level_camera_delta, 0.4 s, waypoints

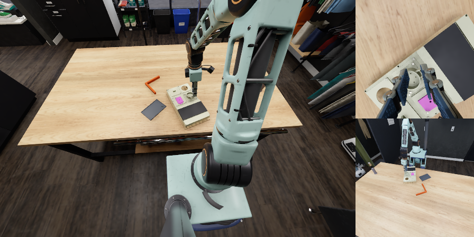R 104 558 517, 11 99 0, 4 -1 -100, 27. Base. Camera 1427, 0 87 50, 100 0 0

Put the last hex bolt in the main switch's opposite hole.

R414479483504492452505
